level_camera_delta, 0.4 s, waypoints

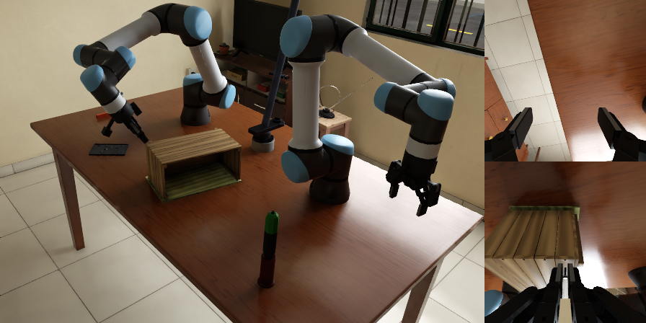R -326 680 1355, 45 86 25, -50 1 86, 6. L 457 616 909, 0 100 1, -50 -1 87, 84. Camera 1638, 2 49 87, 100 -4 0

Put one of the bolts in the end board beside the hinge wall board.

R500505500500500500501 L500500500500500499500
